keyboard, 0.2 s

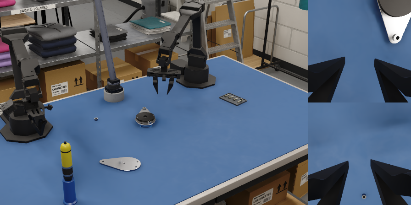R -413 869 1482, 4 100 1, 43 -1 -90, 30. L 48 922 1939, -4 100 0, -100 -5 6, 40. Camera 1016, 0 45 89, 100 -1 0

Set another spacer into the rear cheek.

R> a33 f12 s16 e7 x4 L> d28 r6 w9 e8 j1
